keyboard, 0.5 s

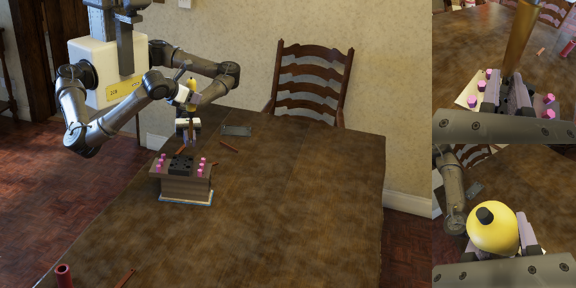R -54 641 1397, 67 47 57, 64 0 -76, 35. L -64 821 1399, 17 23 -96, -98 -1 -18, 15. Base. Camera 1046, 2 51 86, 100 -4 0

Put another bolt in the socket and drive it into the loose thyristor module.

R> f11 x16 L> a7 r1 w35 i4 j1
